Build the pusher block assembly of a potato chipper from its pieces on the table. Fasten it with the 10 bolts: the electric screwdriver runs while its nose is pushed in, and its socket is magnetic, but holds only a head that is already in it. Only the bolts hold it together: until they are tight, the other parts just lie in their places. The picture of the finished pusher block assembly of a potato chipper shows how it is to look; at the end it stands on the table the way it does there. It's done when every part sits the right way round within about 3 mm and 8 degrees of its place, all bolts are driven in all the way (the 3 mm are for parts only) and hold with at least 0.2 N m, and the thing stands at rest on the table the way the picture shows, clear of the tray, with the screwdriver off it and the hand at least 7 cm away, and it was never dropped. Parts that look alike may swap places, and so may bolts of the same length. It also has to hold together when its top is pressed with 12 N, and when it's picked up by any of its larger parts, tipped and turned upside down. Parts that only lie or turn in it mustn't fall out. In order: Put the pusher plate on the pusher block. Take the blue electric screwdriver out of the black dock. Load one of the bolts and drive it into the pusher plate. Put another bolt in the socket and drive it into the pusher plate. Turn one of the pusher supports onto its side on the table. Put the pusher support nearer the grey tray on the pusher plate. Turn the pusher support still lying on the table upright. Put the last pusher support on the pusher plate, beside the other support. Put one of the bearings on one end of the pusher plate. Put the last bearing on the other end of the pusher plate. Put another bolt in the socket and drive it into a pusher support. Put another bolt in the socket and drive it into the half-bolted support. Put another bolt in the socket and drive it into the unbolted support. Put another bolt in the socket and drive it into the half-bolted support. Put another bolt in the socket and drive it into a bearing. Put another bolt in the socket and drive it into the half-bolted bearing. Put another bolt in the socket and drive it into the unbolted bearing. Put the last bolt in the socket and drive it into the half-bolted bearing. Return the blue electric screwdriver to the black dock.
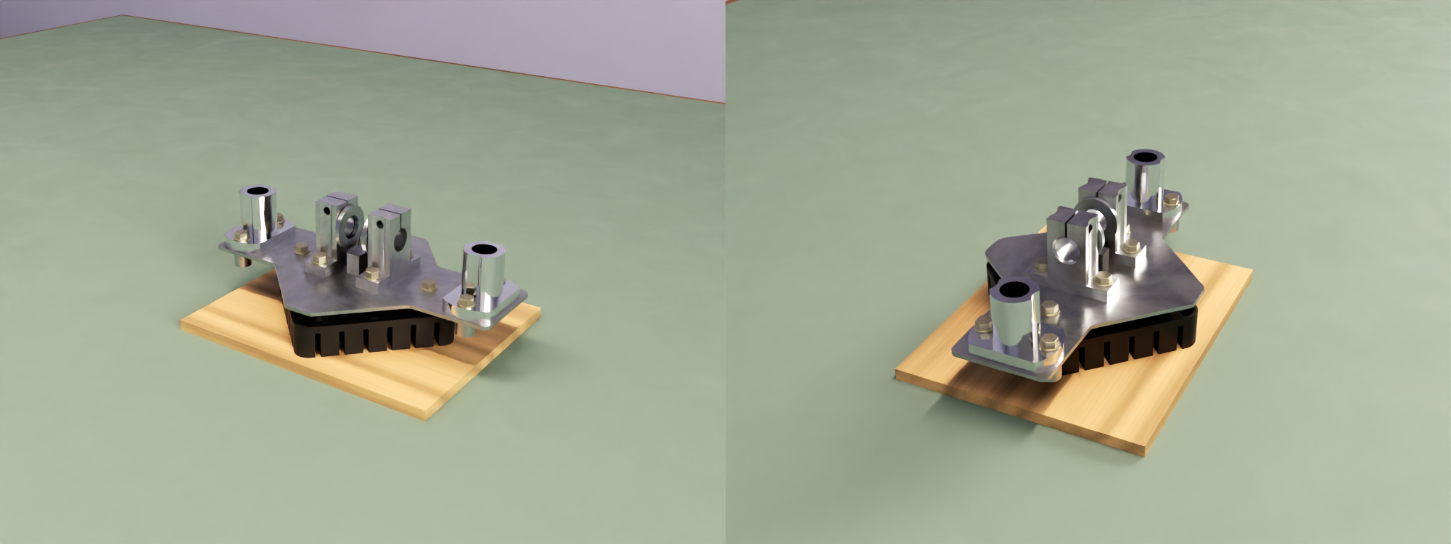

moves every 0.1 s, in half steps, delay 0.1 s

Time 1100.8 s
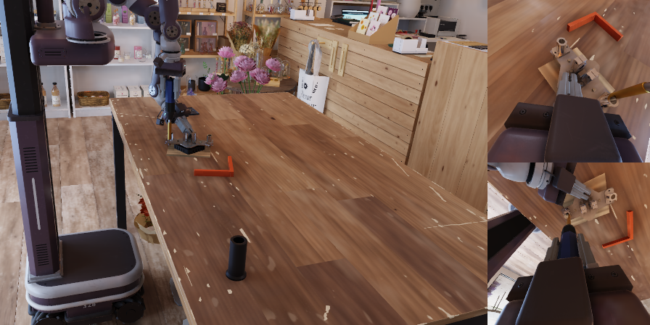C524 R443617643500600502599501485034e429492634 L462656655561557445433500425004e426555687

hold
hold
hold
hold
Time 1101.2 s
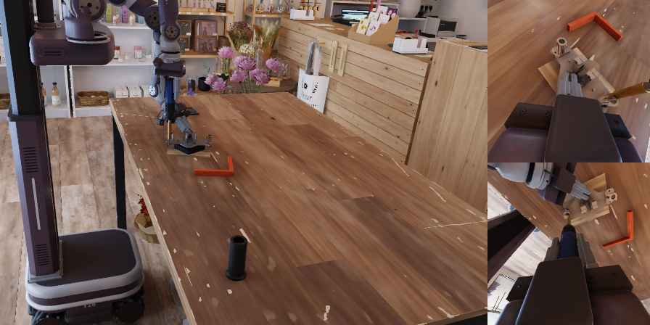C524 R443618643500600502599501485034e429492634 L462656655561557445433500425004e426555687

hold
R499504501
R499506501
R500506500
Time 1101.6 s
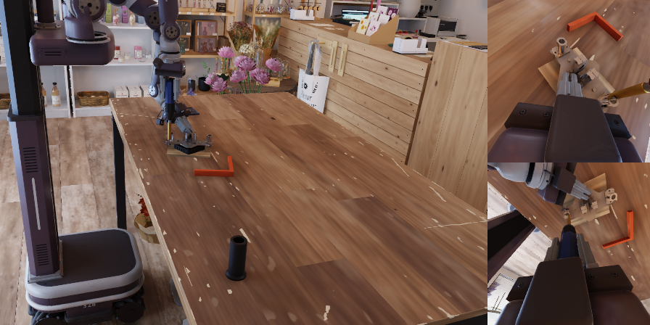C524 R443618643500600502599500485034e430493635 L462656655561557445433500425004e426555687

R500506500
hold
hold
R499506501
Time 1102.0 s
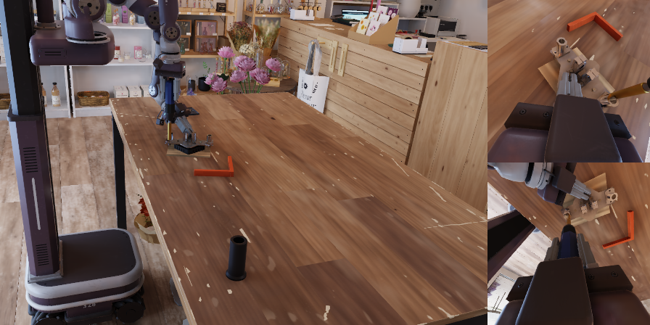C524 R443618643500600502599501485034e429493634 L462656655561557445433500425004e426555687

hold
hold
hold
R501504501
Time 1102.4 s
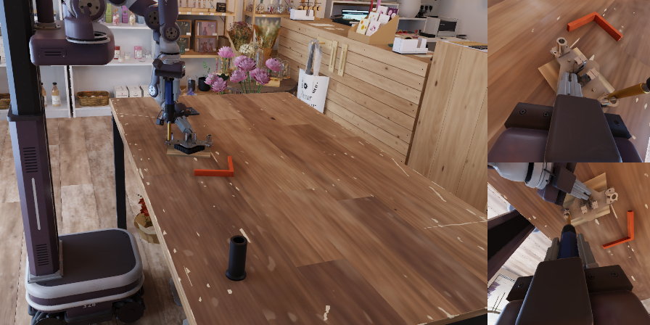C524 R443618643500600502599500485034e430493635 L462656655561557445433500425004e426555687

hold
R500506500
hold
hold
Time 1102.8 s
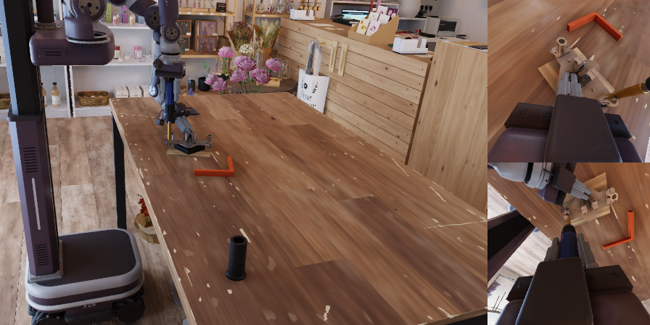C524 R443619643500600502599501485034e430493634 L462656655561557445433500425004e426555687

R499504501
hold
hold
R500504503
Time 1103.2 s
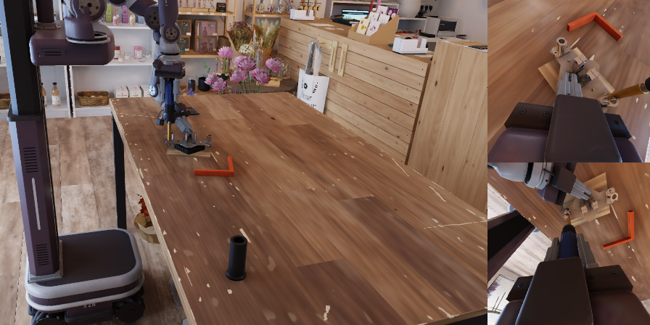C524 R443619643500600502599500485034e430494635 L462656655561557445433500425004e426555687

hold
hold
hold
R500504500
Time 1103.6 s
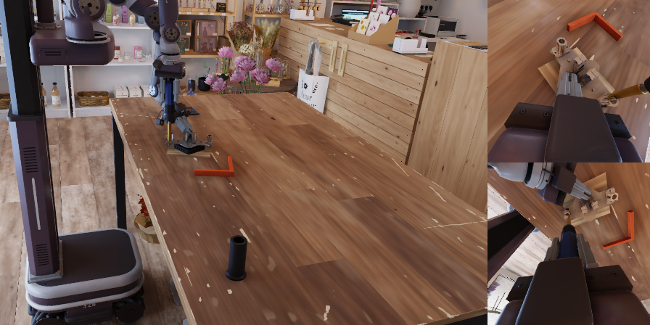C524 R443619643500600502599500485034e430494635 L462656655561557445433500425004e426555687

hold
R500506503
hold
hold
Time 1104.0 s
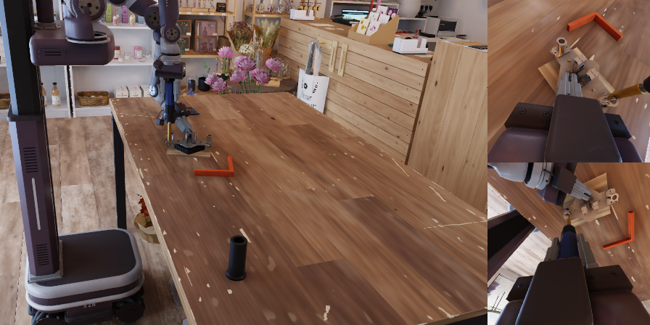C524 R443619643500600502599500486034e430494635 L462656655561557445433500425004e426555687

hold
R501506501
hold
hold
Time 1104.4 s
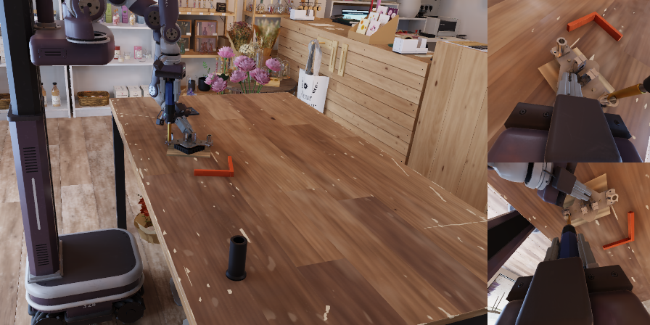C524 R443619643499600503599501485034e430494634 L462656655561557445433500425004e426555687

hold
hold
hold
hold
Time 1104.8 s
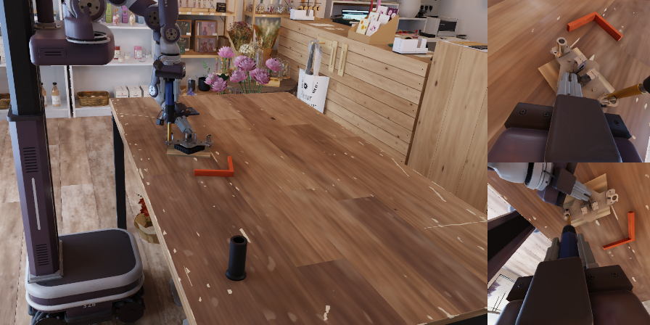C524 R443619643499600503599501485034e429494634 L462656655561557445433500425004e426555687

hold
hold
hold
hold
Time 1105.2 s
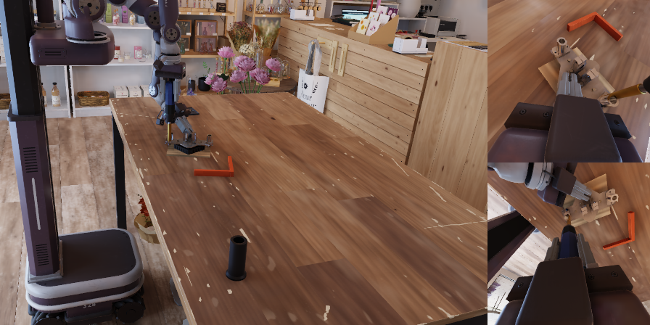C524 R443619643500600503599501485034e429494634 L462656655561557445433500425004e426555687

hold
hold
R499500499
R497494497
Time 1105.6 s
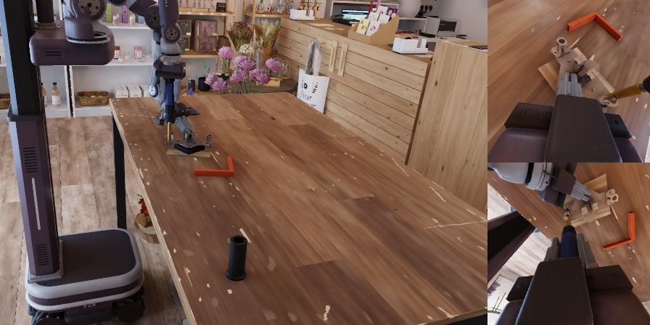C524 R443619643500600503599501485035e429494634 L462656655561557445433500425004e426555687

R499490499
R499490499
R499482499
R497482500
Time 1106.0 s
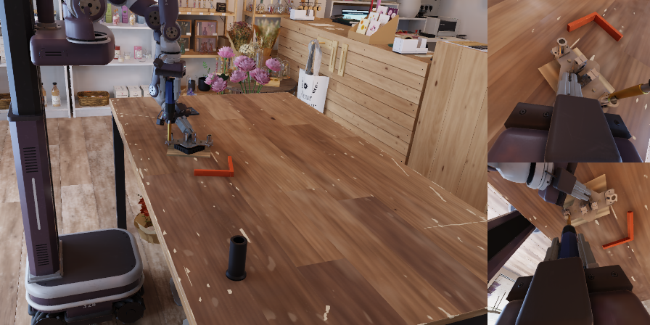C524 R444617643500600503599500485035e428492634 L462656655561557445433500425004e426555687

R496488499
hold
hold
R499498501
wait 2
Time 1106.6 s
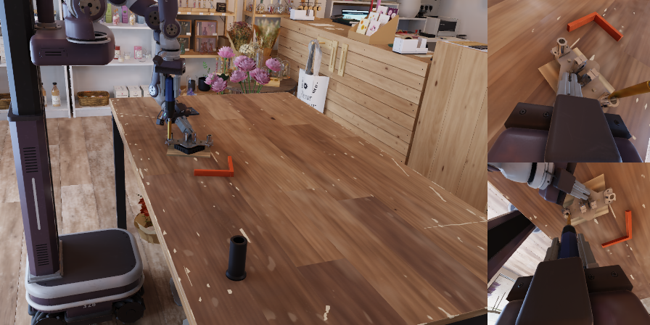C524 R443616643500600503599500485035e428491634 L462656655561557445433500425004e426555687

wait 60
R497494500 L494502500
R499488499 L493490501
R500476497 L492476506
R500462497 L487466516503498500500
R504452504 L483466531504494501506
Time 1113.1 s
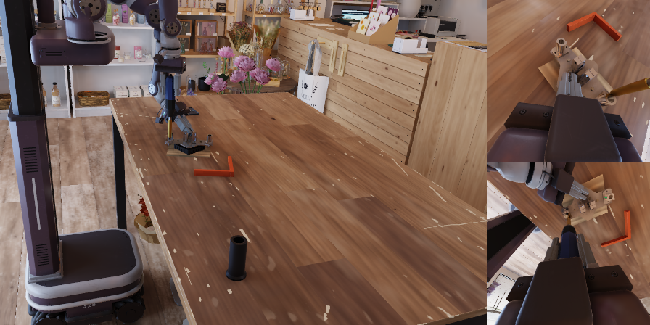C524 R444613643500600503599500485035e426487632 L461653656561558446434500425004e426550688

R513450516 L484472558507488504500
R525452531 L486478585511480509500
R542458548 L484486606516476510500
R552464561 L480494619517472511500
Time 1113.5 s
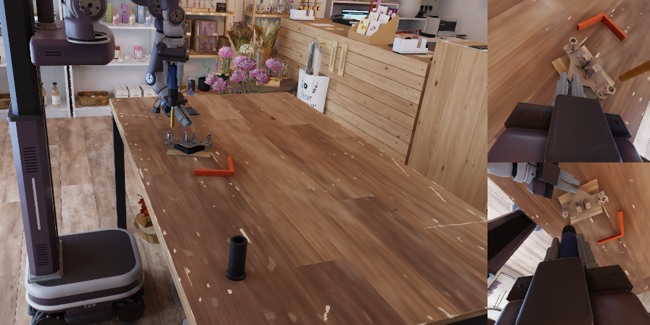C524 R448603647500600502599500485034e423482633 L458648670563564457442502419009e427542697

R554468565 L476500623517470511500
R555468567 L471502622518470513500e501480566
R555468567 L471502619520472514500
R555468569 L474500619520472514500
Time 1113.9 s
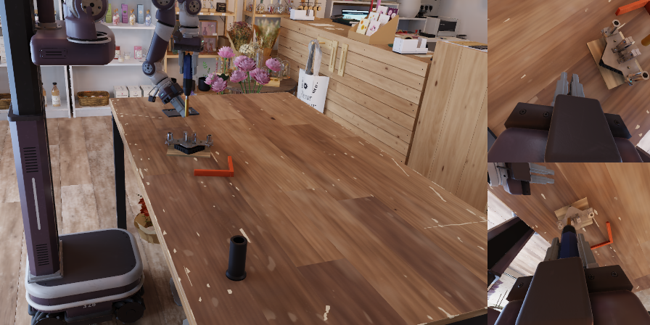C524 R460596661500600502599501485034e427482639 L453648695564574478459509409009e427537712

R551468568 L473500614520472517500
R548466562 L471498610518472518500
R544470552 L471496616516472518500
R538474544 L471496622514472520500
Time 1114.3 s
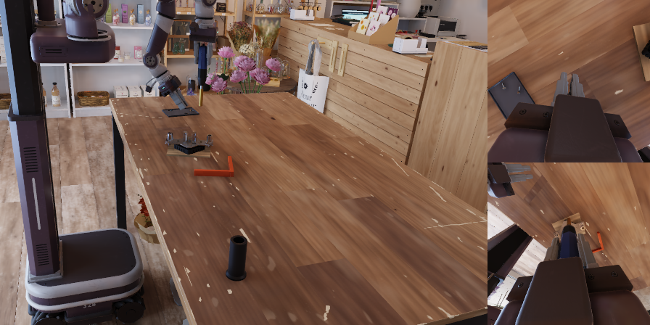C524 R471590675500600502599501485034e430486644 L447648719557582500475516404009e423531725

R525482531 L469496622513474521500
R517486520 L466494622511474523500
R508488511 L469494616508476523500
R506490506 L473498603507478521500
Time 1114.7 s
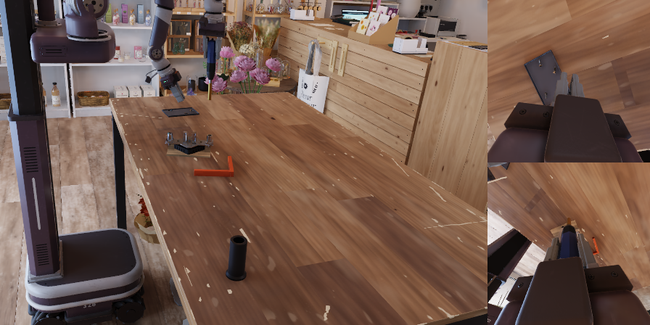C524 R477587681500600502599500485034e432488647 L441647745542589515490521403009e417526739

R504494504 L480502576506482517500
R503496503 L484506547501488516500
L487512521489494528500
L487518501476498541500
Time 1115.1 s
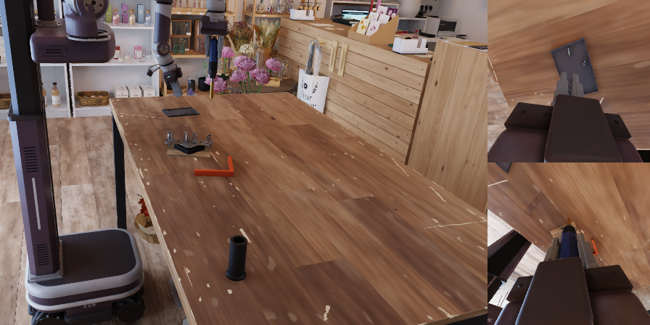C524 R478587682500600502599500485034e432489647 L437648759528594519497520402009e414525744

L487516493470500547500
L487514490472500545500
L489514494484498535500
L492516497497500528500
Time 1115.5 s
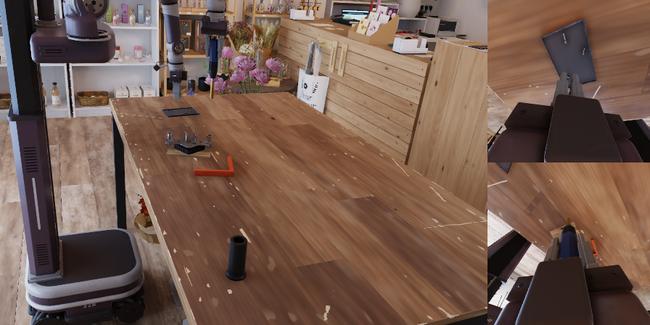C524 R478587682500600502599500485034e432489647 L435652758497600499495499400009e416530744

L490516499504502530500
L490514499506504531500
L494514500504502521500
L497512500503500511500
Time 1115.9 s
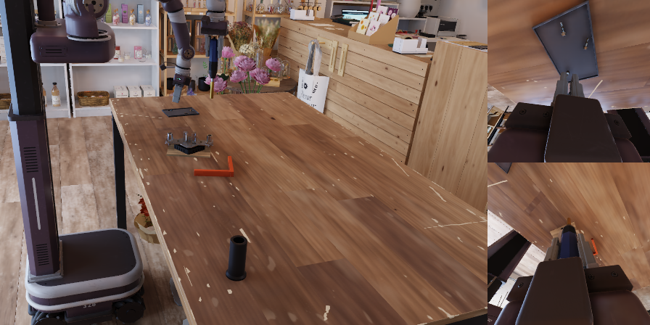C524 R478586682500600502599500485034e432488647 L433656757476597501493499400009e419538741

L499506499501500504500
L497502497
hold
hold
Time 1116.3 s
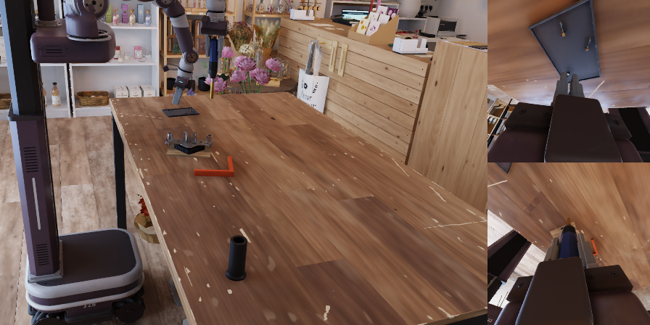C524 R478586682500600502599500485034e432488647 L433657758473596501493499400009e420540740

hold
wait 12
L493502499
L484506499
L473510499
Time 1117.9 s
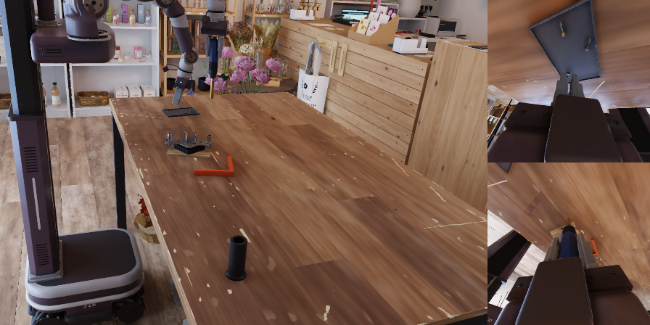C524 R478587682500600502599500485034e432489647 L432658758473596501493500400009e419541740

L466512500
L463518500
L469522500
L480522500
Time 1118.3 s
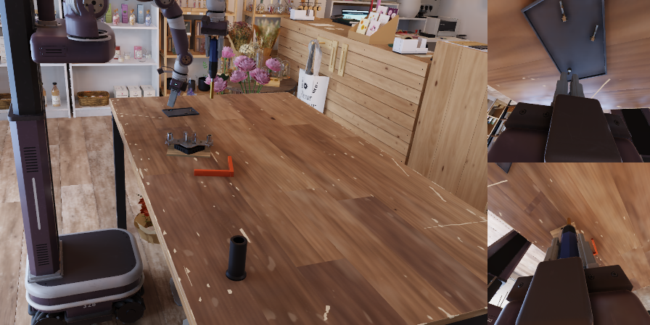C524 R478586682500600502599500485034e432489647 L426662758473596501493499400009e418542743

L490518501
L494512500
L496506499
hold
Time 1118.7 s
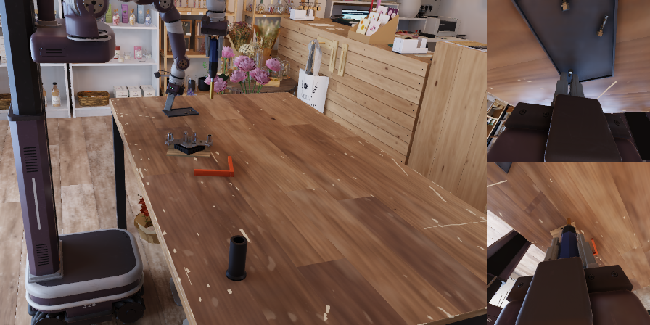C524 R478587682500600502599500485034e432489647 L424666758473596501493499400009e417545743

hold
L497498497500500500503
L499498499500500500503
L499498499500500500496
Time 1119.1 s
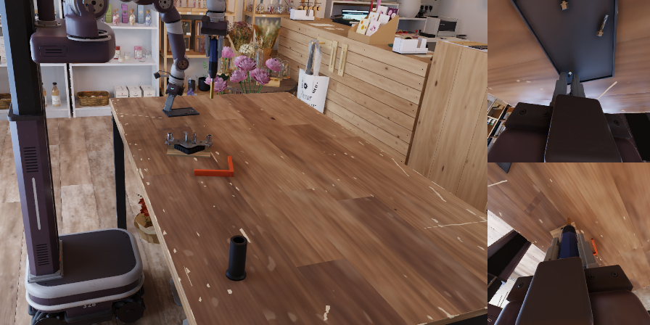C524 R478587682500600502599500485034e432489647 L424666758473596501493500400012e417545743

hold
L499498499
hold
hold
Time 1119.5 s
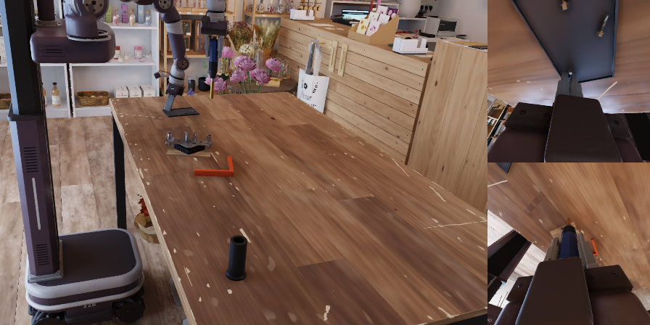C524 R478587682500600502599500485034e432489647 L424666758473596501493499400006e417545743

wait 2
L499498496500500497500
L501498493500500492500
L504500490500500489500
L506500486500500486500
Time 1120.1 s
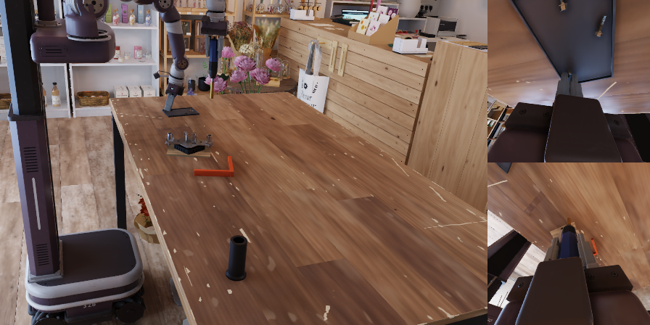C524 R478587682500600502599500485034e432489647 L424666757477597501493500400006e417544743

L506500486499500484500
L504500487499500484500
L503502492500500489500
L503500494499500493500
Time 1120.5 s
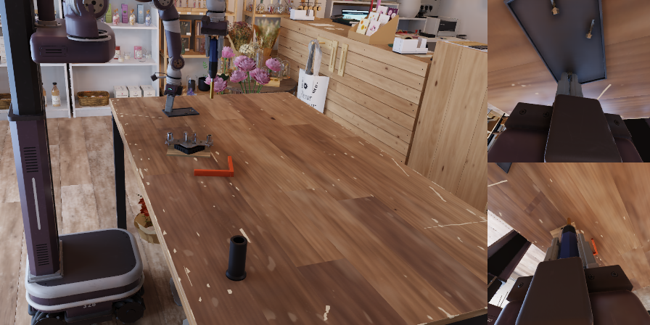C524 R478587682500600502599500485034e432489647 L426666755487599501493500400006e416542744

hold
hold
hold
hold
L497498497500500500494
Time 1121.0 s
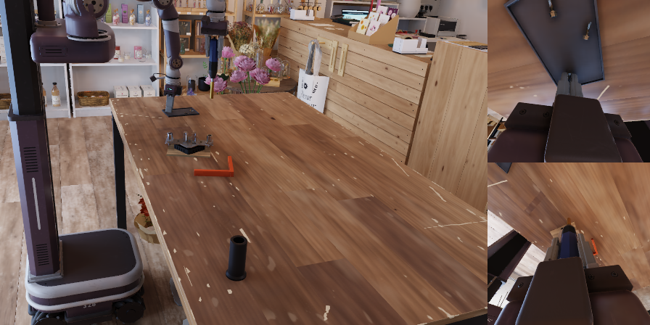C524 R478587682500600502599500485034e432489647 L426667755489599500493499400006e416542744

hold
hold
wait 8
L499494499
L500484500
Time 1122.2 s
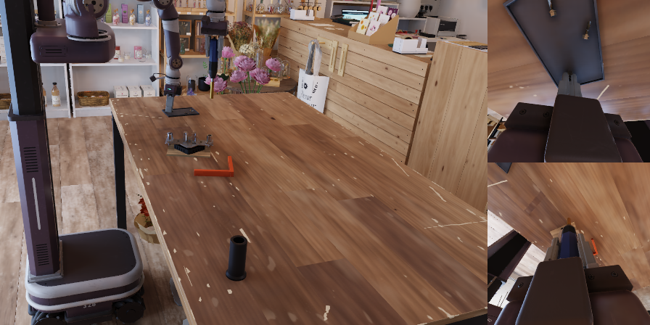C524 R478587682500600502599500485034e432489647 L426667755489599500493499400003e416542744

L500476500
L500470497496500499500
L499468496493498499500
L500466497492498497500
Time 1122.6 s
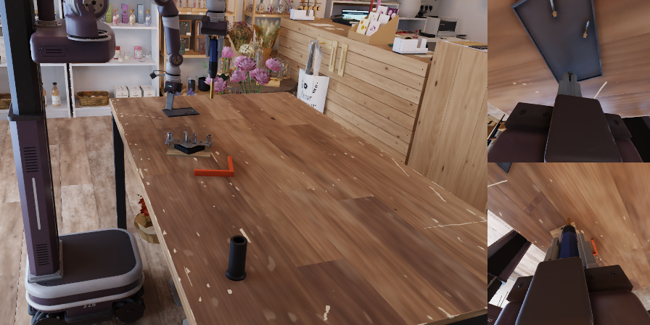C524 R478587682500600502599500485034e432489647 L426662755490599498493498400003e416536745

L501466499497500489500
L506468503514500472500
L508470506527500459500
L508470506531500455500e484478490
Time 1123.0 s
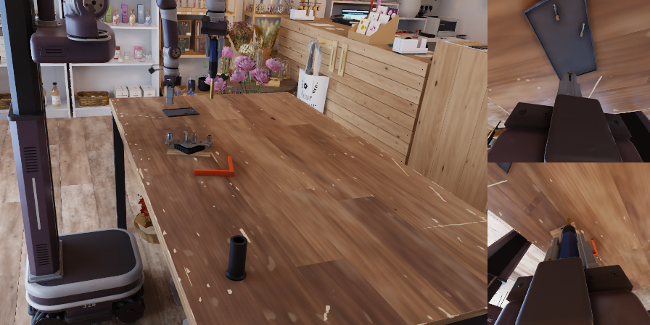C524 R478587682500600502599500485034e432489647 L427655755504600503494503400003e414528746

Re501502501 L510472499528500460500
L517476483517502472500
L531480460509502475500
L543488432506504469500
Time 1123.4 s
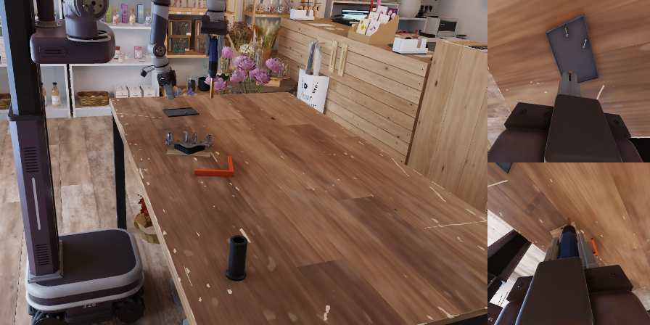C524 R478586682500600502599500485034e432489647 L431650754529594519496521402003e414527741

L555488411506508460500
L561488397502510453500
L562488393497510452500
L562486393492512452500
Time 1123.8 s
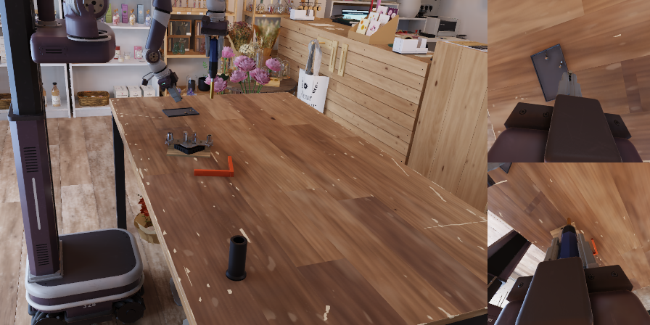C524 R478587682500600502599500485034e432489647 L443648736555581520498525403003e421534725

L564486391489514452500
L561484394485514453500
L560482395482516453500
L561480394479518453500
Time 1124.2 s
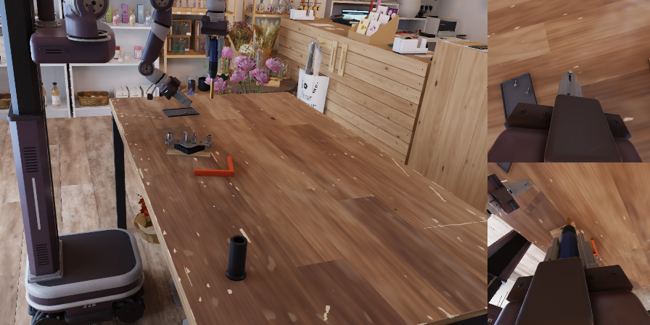C524 R478587682500600502599500485034e432489647 L456645714580559509497518402003e423545709

L560476393479518456500
L555474391477520458500
L551476395479518462500
L544480408483516472500
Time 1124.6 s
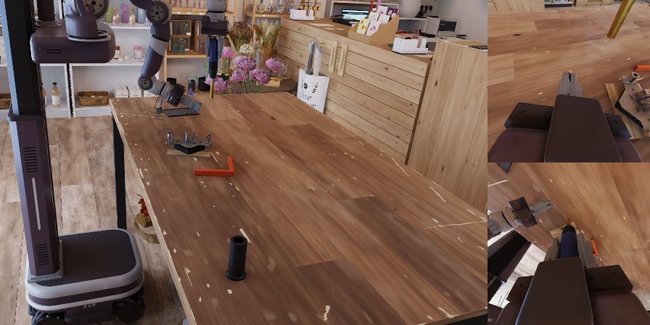C524 R478587682500600502599500485034e432489647 L469640692594532491489505401003e422555695

L533484428489510483500
L523488452494506492500
L513490473497502497500
hold
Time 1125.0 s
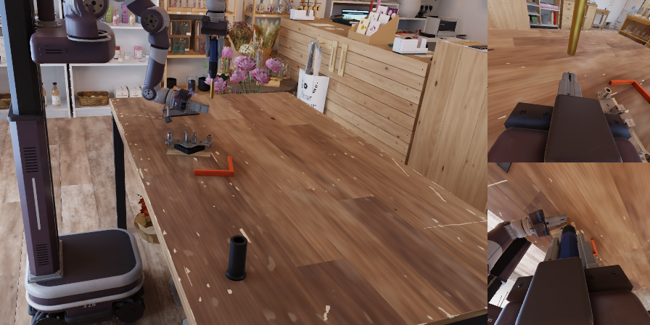C524 R478587682500600502599500485034e432489647 L476637679597520484483501401003e421557688

hold
hold
hold
hold
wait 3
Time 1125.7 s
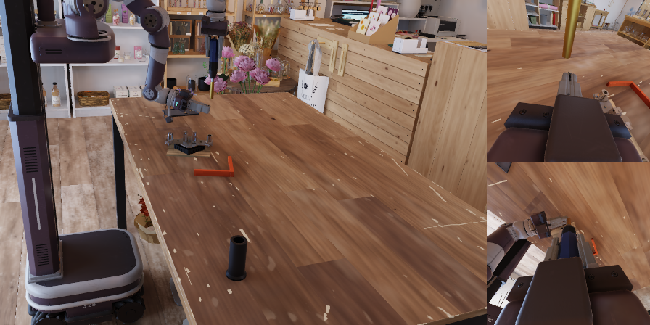C524 R478587682500600502599500485034e432489647 L476637678597520483483500401003e421557687

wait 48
R496498499
R494502494
R490508490501502499500
R489514486
R489516486
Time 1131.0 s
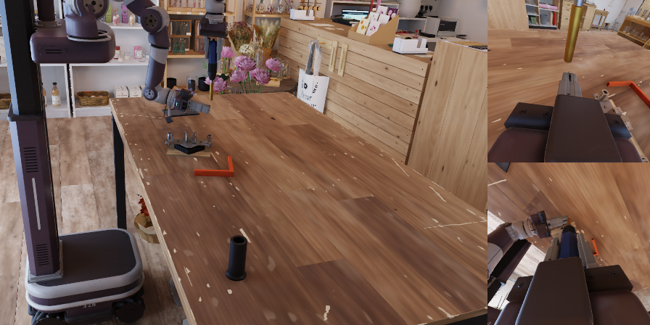C524 R477589680501600503599499484034e432488646 L476637678597520483483500401003e421557687

R492514489503500500500
R497510494
R497506497500500500500
R496504499
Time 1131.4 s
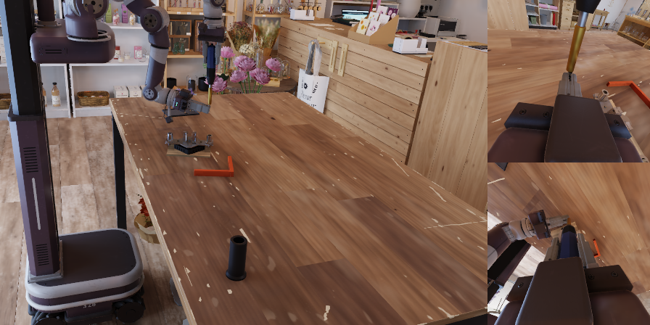C524 R476592679501600504599500484034e433489646 L476637678597520483483500401003e421557687

R496502501
R496502501
hold
hold
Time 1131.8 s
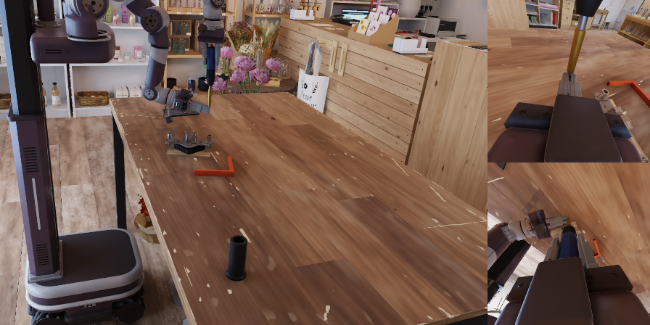C524 R476593679501600504599500484034e433490646 L476637678596520484483500401003e421557687

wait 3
R497496500
R496492499
hold
hold
R499496501 L497498500
